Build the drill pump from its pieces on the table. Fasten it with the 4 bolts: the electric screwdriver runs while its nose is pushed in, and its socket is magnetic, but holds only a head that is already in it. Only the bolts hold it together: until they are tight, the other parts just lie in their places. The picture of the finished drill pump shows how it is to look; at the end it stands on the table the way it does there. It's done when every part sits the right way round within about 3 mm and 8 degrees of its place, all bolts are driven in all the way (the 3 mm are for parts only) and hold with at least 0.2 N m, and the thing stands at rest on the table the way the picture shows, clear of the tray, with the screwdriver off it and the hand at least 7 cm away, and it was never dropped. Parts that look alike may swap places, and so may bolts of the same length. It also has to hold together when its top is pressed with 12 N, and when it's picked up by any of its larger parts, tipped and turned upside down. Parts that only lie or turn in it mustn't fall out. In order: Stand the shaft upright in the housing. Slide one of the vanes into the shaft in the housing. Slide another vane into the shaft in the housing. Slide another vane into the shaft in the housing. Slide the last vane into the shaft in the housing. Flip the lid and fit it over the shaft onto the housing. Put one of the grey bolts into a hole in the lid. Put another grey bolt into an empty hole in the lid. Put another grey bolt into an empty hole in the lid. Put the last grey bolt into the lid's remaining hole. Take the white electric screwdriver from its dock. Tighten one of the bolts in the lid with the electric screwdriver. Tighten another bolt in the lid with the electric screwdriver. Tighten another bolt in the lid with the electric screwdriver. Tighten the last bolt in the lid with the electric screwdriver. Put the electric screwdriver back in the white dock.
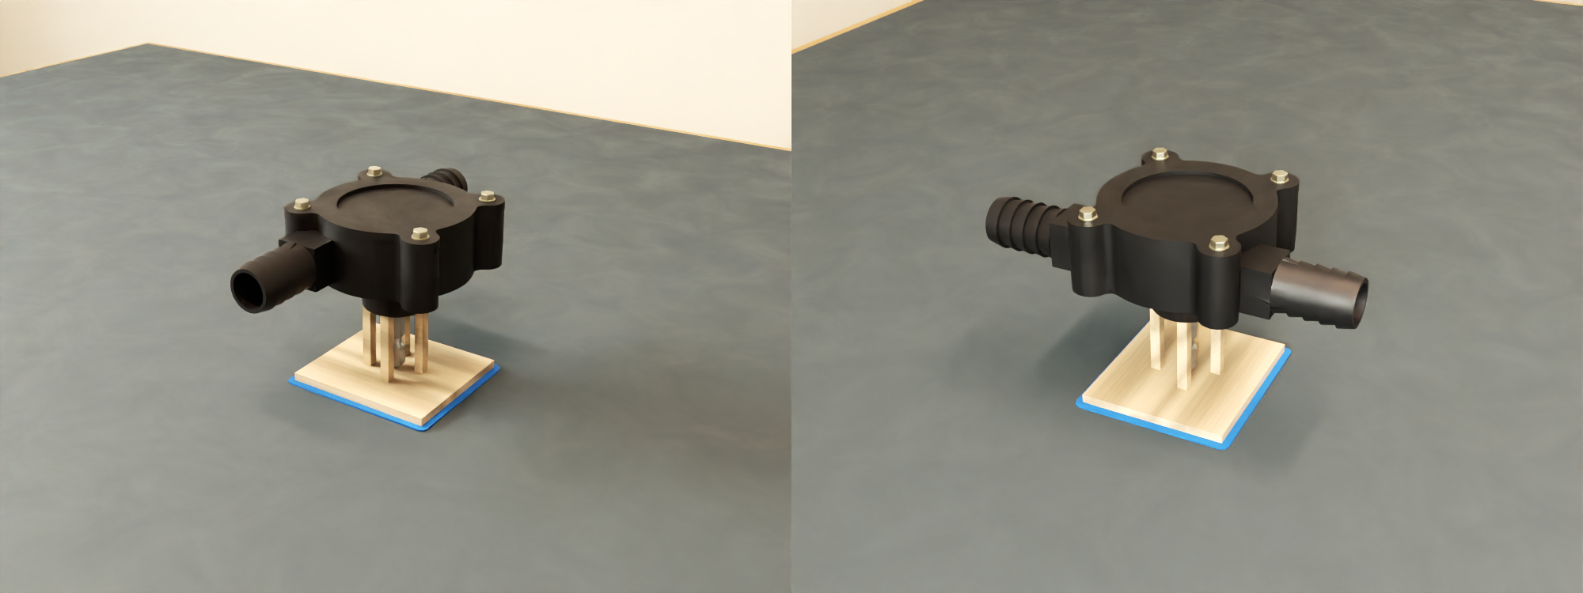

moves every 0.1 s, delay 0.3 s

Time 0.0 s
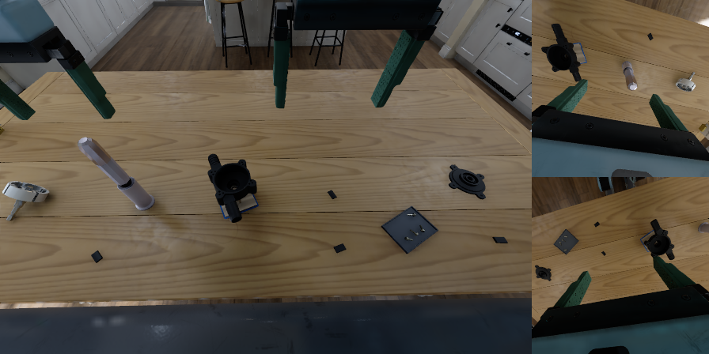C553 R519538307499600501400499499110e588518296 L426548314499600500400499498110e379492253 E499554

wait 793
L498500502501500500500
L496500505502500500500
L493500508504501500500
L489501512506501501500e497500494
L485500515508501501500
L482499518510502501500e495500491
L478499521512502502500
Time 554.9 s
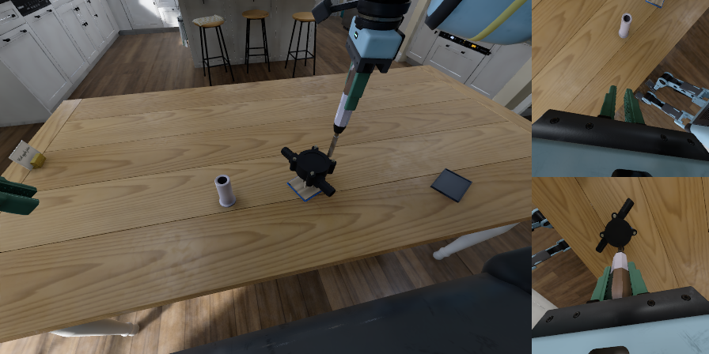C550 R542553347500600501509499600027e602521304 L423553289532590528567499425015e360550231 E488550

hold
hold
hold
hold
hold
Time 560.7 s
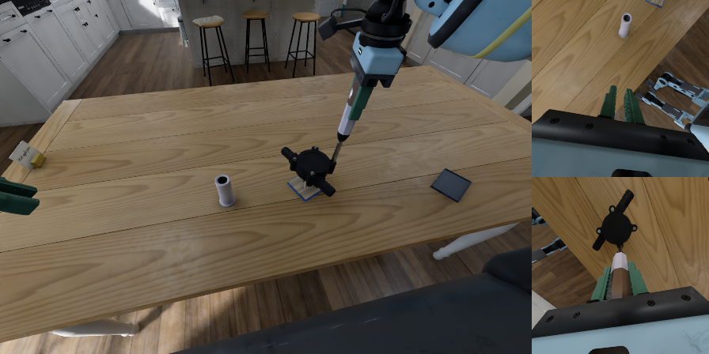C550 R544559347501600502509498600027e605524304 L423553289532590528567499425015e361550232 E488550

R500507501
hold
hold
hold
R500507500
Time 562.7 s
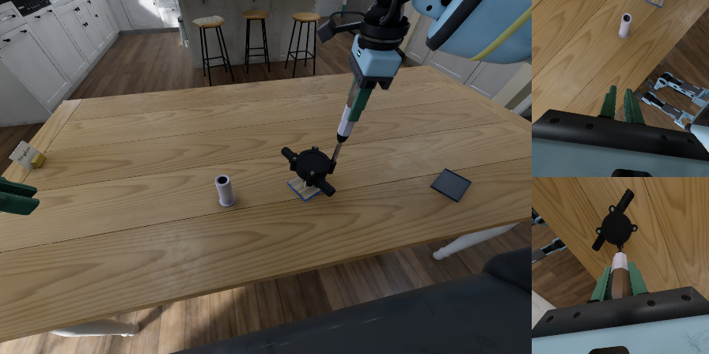C550 R544559347501600502509498600027e605524304 L423553289532590528567499425015e361550232 E488550

hold
hold
R499508501
hold
hold
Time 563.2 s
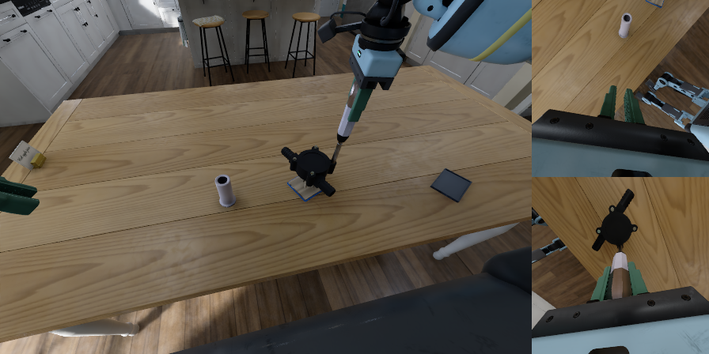C550 R544559347500600502509498600027e605524304 L423553289532590528567499425015e361550232 E488550

hold
hold
R500508500
hold
R500507501
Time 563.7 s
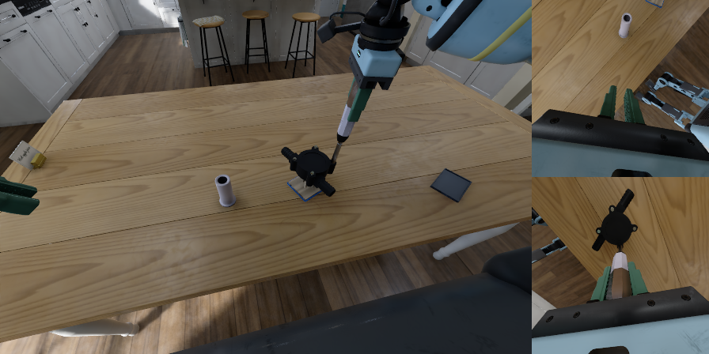C550 R544559347501600502509498600027e605524304 L423553289532590528567499425015e361550232 E488550

R499505501
R499502500
R499497500
R499492501
R498488503
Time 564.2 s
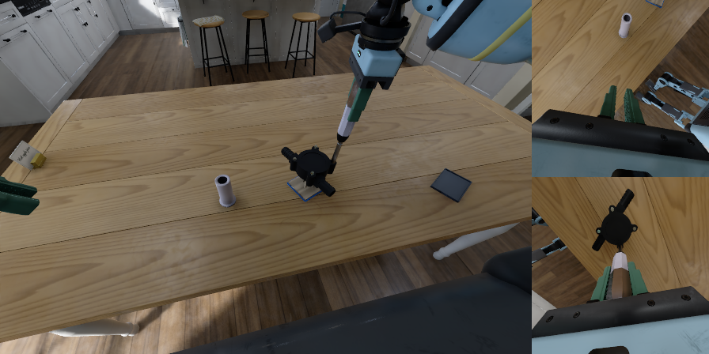C550 R544559347500600502509498600027e605524304 L423553289532590528567499425015e361550232 E488550

R496484505e493487501
R492488510e488484502
R489492516
R486496521
R485497522
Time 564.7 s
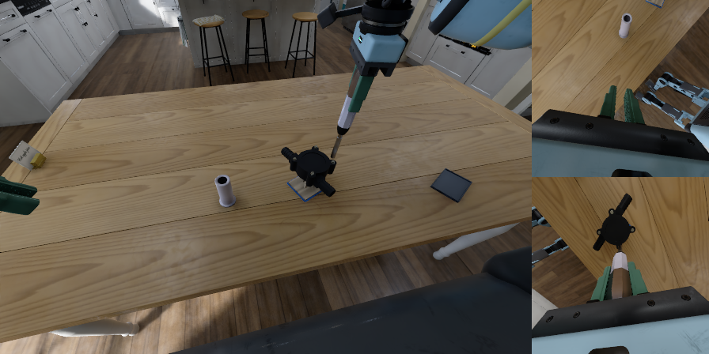C550 R542554350500600501509499600027e601520304 L423553289532590528567499425015e361550232 E488550

R487500518
R490500514
R495500509
R498500504
hold
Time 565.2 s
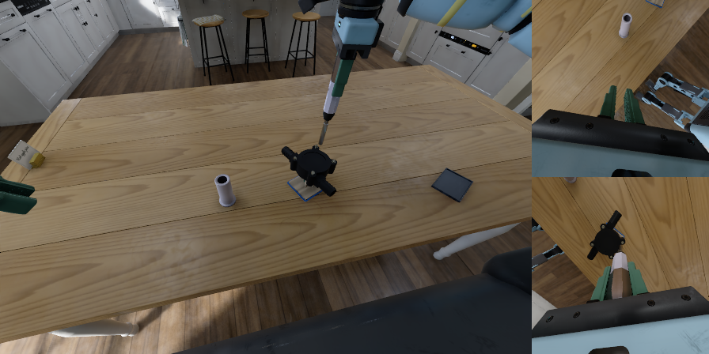C550 R536552360500600501509499600027e590518309 L423553289532590528567499425015e361550232 E488550

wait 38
R500500500
R499503499
R499505499
R500506500
R500506500
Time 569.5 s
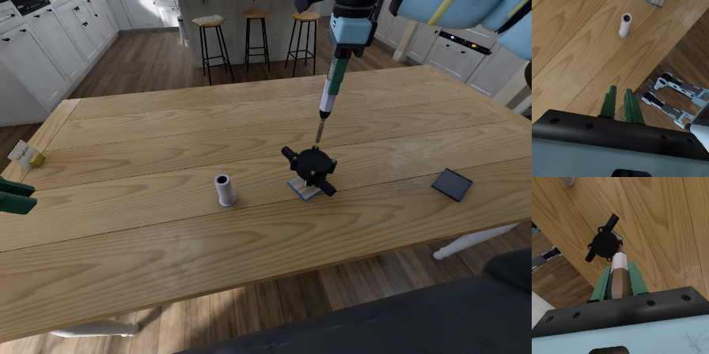C550 R535553361500600501509499600027e589518309 L423553289532590528567499425015e361550232 E488550

R500506500
R500506499
R500507500
R500507500
hold
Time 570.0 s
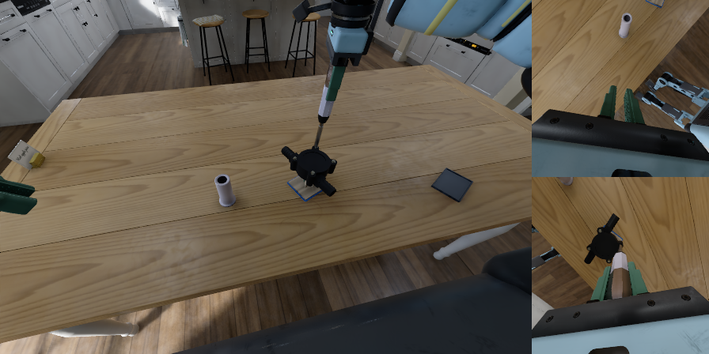C550 R535556361500600502509498600027e590519309 L423553289532590528567499425015e361550232 E488550

R500506500
R500507501
hold
R500506500
R499507500
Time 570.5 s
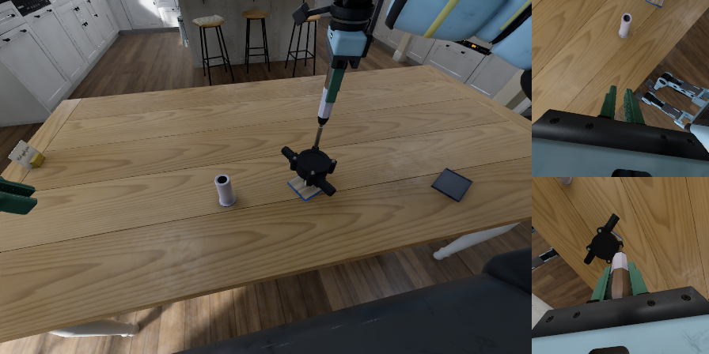C550 R535557361500600502509498600027e590520310 L423553289532590528567499425015e361550232 E488550

hold
R500507501
R500507501
hold
R500508500
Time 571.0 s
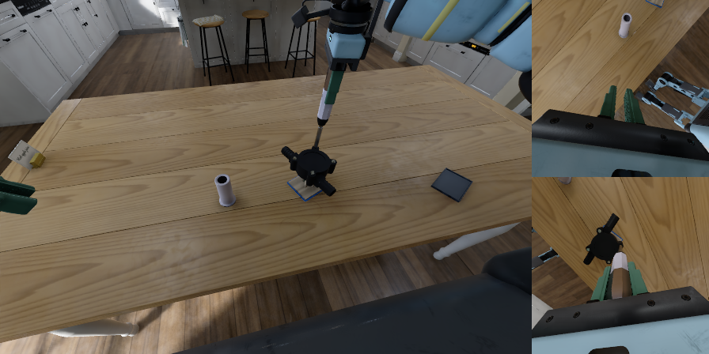C550 R535558361501600502509498600027e590520310 L423553289532590528567499425015e361550232 E488550

hold
hold
hold
hold
R500508501
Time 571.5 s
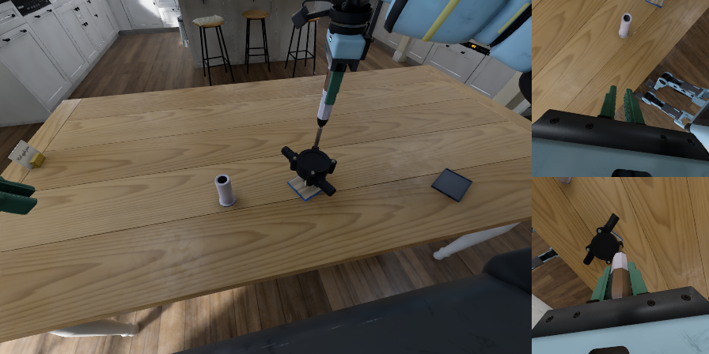C550 R535558361500600502509498600027e590520310 L423553289532590528567499425015e361550232 E488550

hold
hold
hold
hold
R500508500
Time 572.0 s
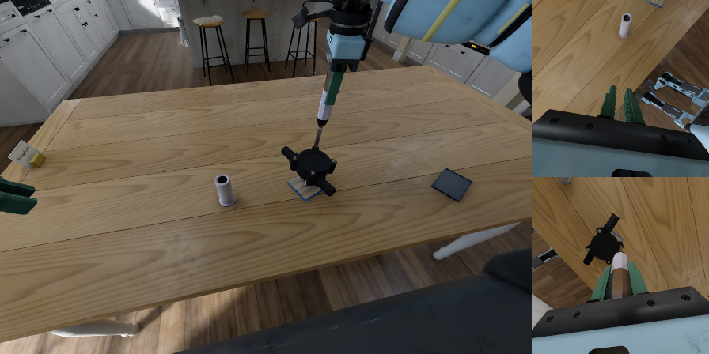C550 R535558361500600502509498600027e590521310 L423553289532590528567499425015e361550232 E488550

hold
hold
hold
R499508501
hold
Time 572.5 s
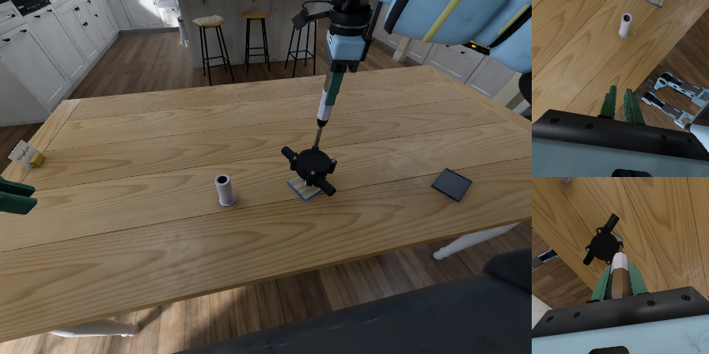C550 R535558361500600502509498600027e590521310 L423553289532590528567499425015e361550232 E488550

hold
hold
hold
R500508500
hold
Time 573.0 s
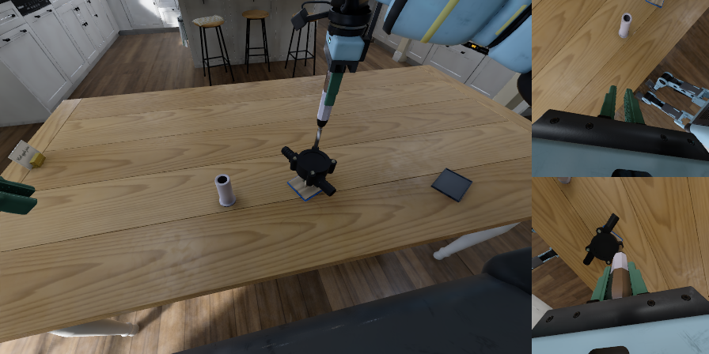C550 R535558361501600502509498600027e590521310 L423553289532590528567499425015e361550232 E488550

hold
R500508501
hold
hold
hold
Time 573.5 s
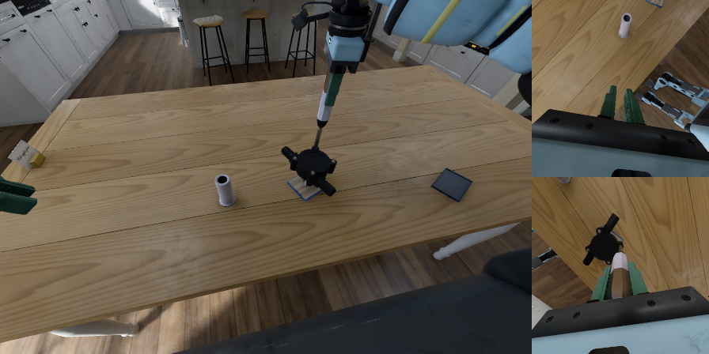C550 R535559361500600502509498600027e590521310 L423553289532590528567499425015e361550232 E488550

R500508500
hold
hold
hold
hold
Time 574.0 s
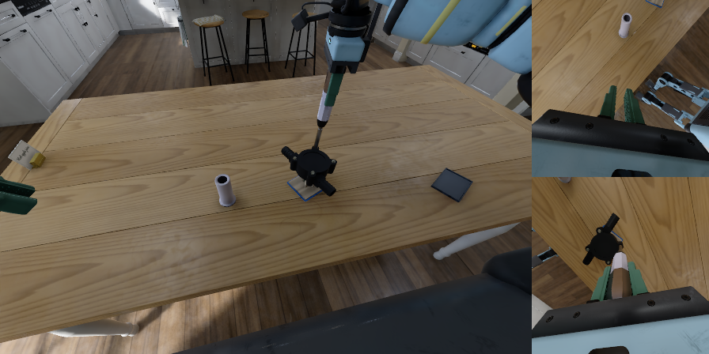C550 R535559361500600502509498600027e590521310 L423553289532590528567499425015e361550232 E488550

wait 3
R499506500
R499504500
R500499500
R500494500
R499490497
R498485493
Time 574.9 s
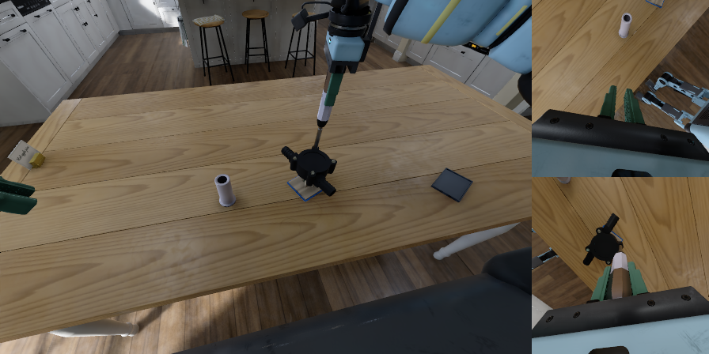C550 R535558361501600502509498600027e590521310 L423553289532590528567499425015e361550232 E488550

R496485486
R495490480
R494494475
R492497470
R491499468
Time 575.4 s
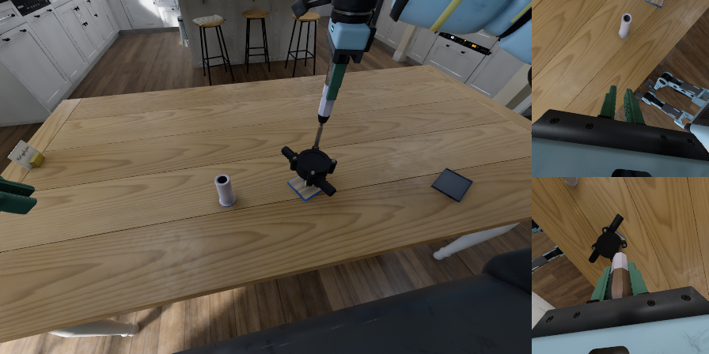C550 R533553355500600502509498600027e591518309 L423553289532590528567499425015e361550232 E488550

R492500469
R494500474
R495500481
R497500488
R498500494
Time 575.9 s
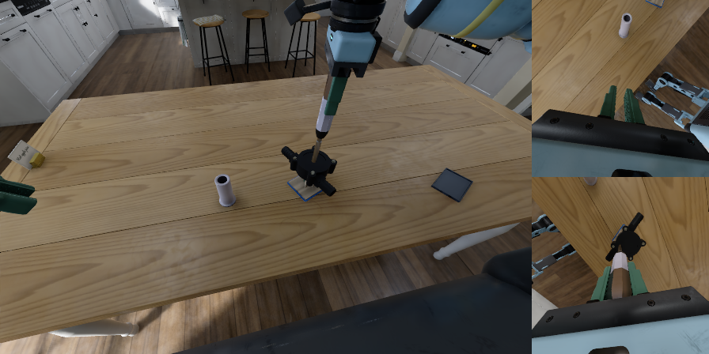C550 R529552340500600502509498600027e595518307 L423553289532590528567499425015e361550232 E488550

hold
hold
hold
hold
hold
hold
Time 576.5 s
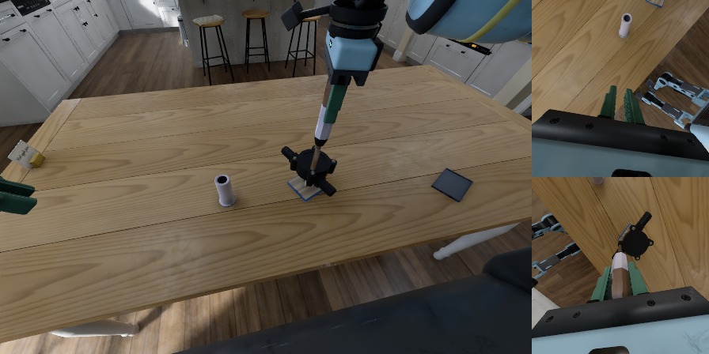C550 R528553336500600501509499600027e597518306 L423553289532590528567499425015e361550232 E488550

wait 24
R501500500
R501502500
R501505500
R501506500
R501506500
R500505500
R500505500
R500507500
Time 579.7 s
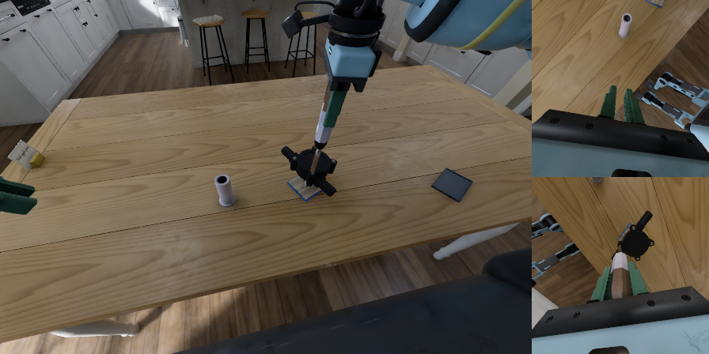C550 R529556336500600501509499600027e597520306 L423553289532590528567499425015e361550232 E488550

R500506500
R500505500
R499506500
R499506500
R500506500
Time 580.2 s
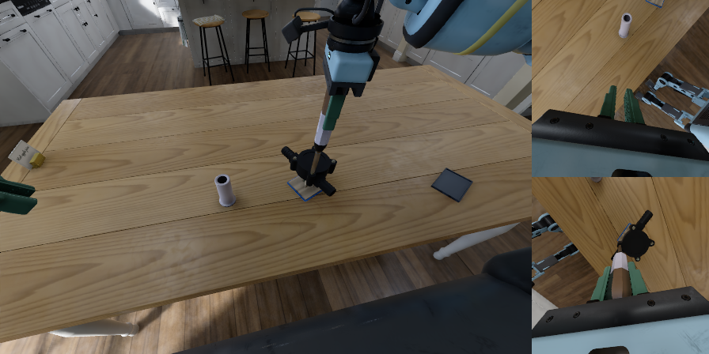C550 R529556336500600502510498600027e598520306 L423553289532590528567499425015e361550232 E488550

R500505500
R500506500
hold
R499506500
R499507501
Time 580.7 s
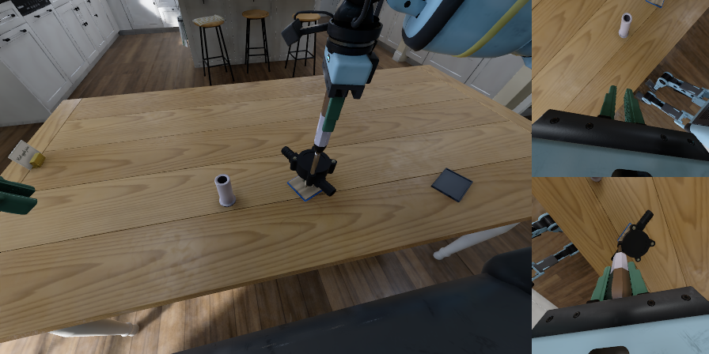C550 R529557336500600502509498600027e598521307 L423553289532590528567499425015e361550232 E488550

hold
R500507500
R500507500
hold
hold
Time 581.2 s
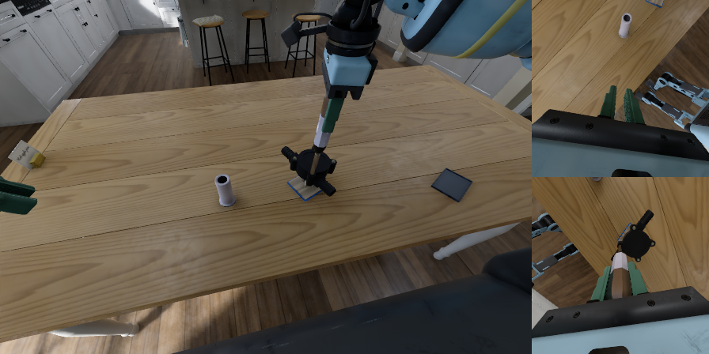C550 R529558336500600502509498600027e598521307 L423553289532590528567499425015e361550232 E488550

hold
R500507501
hold
R500507500
R499507500
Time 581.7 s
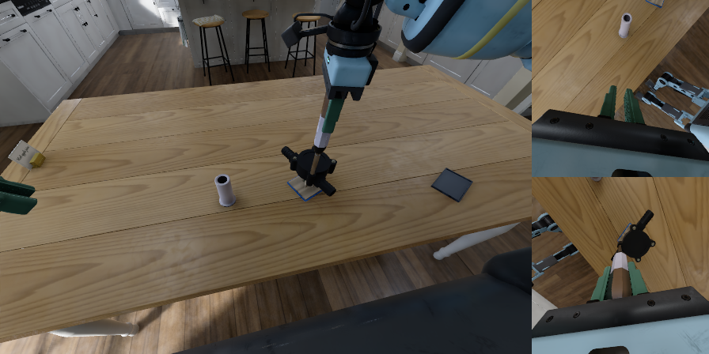C550 R529558336500600502509498600027e598521307 L423553289532590528567499425015e361550232 E488550

hold
R500507501
R500507501
hold
hold
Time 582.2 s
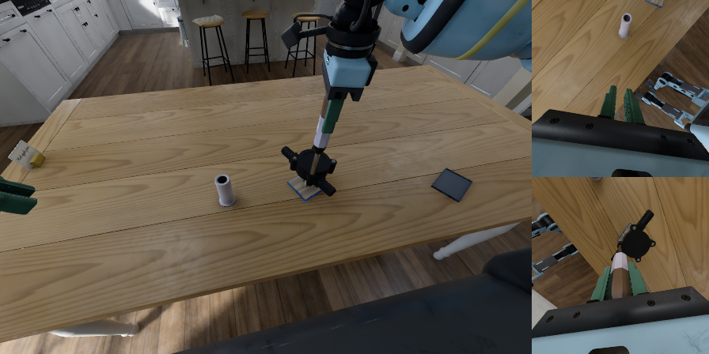C550 R529558336500600502509498600027e598521307 L423553289532590528567499425015e361550232 E488550

R499507500
hold
R500507500
R500507501
hold
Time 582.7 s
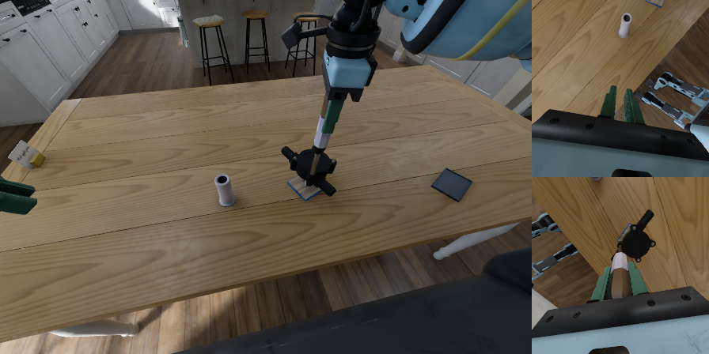C550 R529558336500600502509498600027e598521307 L423553289532590528567499425015e361550232 E488550

hold
R499507500
hold
R500507500
hold
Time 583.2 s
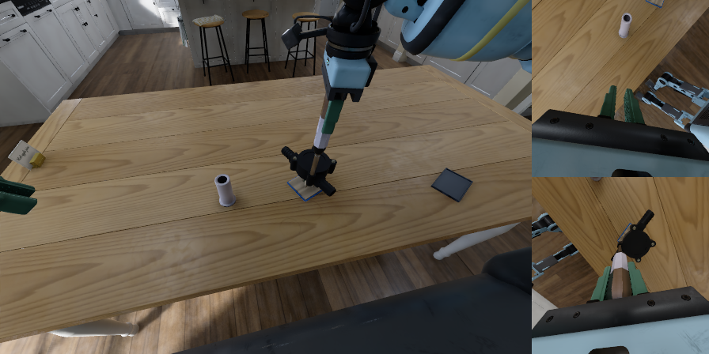C550 R529559336500600502510498600027e598521307 L423553289532590528567499425015e361550232 E488550

R500507501
hold
hold
R499507500
hold
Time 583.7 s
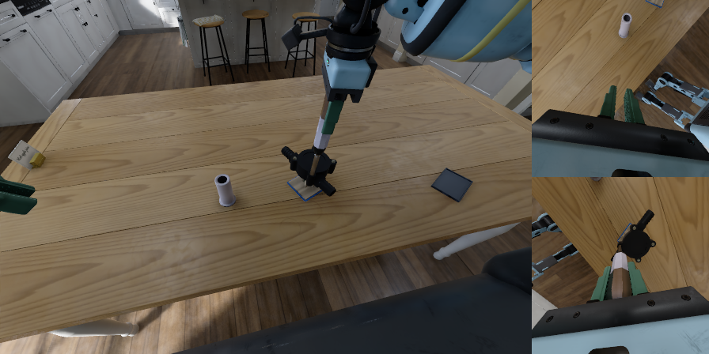C550 R529559336500600502509498600027e598521307 L423553289532590528567499425015e361550232 E488550

R500507500500500500500
hold
hold
hold
hold
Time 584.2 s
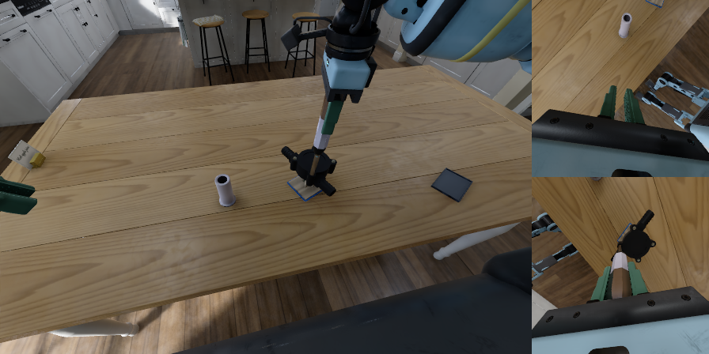C550 R529559336500600502509498600027e598521307 L423553289532590528567499425015e361550232 E488550

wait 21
R500505501
R499502500
R499497500
R499493500
R500490500
